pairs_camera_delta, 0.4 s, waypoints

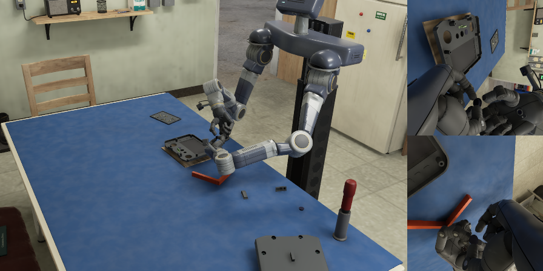R 60 12 1801, -24 73 -64, 71 58 40, 12, tips 18 28 106, 17 66 108, 7 44 74, -10 40 66, -21 39 59. L 63 8 1812, 33 -63 70, 67 -37 -65, 4, tips 18 -33 106, 19 -59 108, 6 -45 63, -10 -43 56, -22 -42 51. Base. Camera 1728, 2 -89 -45

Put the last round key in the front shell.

R: position x=+1 y=-1 z=+0 rotation rx=+1.8 ry=-1.0 rz=-1.5 grip=-1 thumb thumb_x=+0 thumb_y=+2 thumb_z=+1 index index_x=+0 index_y=-3 index_z=+0 middle middle_x=+0 middle_y=+0 middle_z=+0 ring ring_x=+0 ring_y=+0 ring_z=+0 little little_x=+0 little_y=+0 little_z=+0 | L: position x=+0 y=+0 z=+0 grip=-4 thumb thumb_x=+0 thumb_y=-4 thumb_z=-2 index index_x=+1 index_y=+5 index_z=-3 middle middle_x=+0 middle_y=+0 middle_z=+1 ring ring_x=+0 ring_y=+0 ring_z=+0 little little_x=+1 little_y=+1 little_z=+0 | base forward=+0 left=+0 turn_left=+0.0
